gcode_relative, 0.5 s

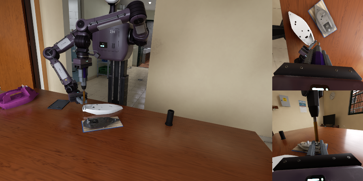R 439 -12 100, 59 81 0, 81 -59 0, 15. L 444 -4 246, 0 0 -100, 100 -2 0, 29. Base. Camera 1191 495 493, -92 -22 -32, -26 96 8

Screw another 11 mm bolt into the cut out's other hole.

T1 G91 G1 X-17.6 Y-27.3 Z-5.2 A-1.3 B0.9 C1.0 S15.3
T2 G91 G1 X2.5 Y1.7 Z6.5 A0.0 B0.0 C0.0 S0.2
